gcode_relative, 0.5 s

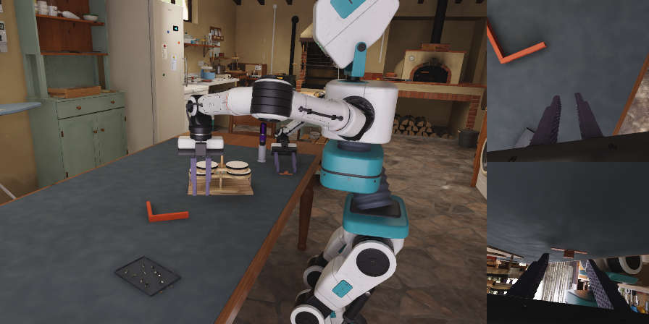R 341 -367 786, -31 84 -44, -94 -34 1, 70. L 460 330 908, 0 0 -100, -91 -42 0, 27. Base. Camera 24 1240 1311, 30 -91 -29, -94 -33 4

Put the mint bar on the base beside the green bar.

T1 G91 G1 X-0.3 Y1.4 Z11.8 A-26.5 B-9.2 C2.1 S65.7
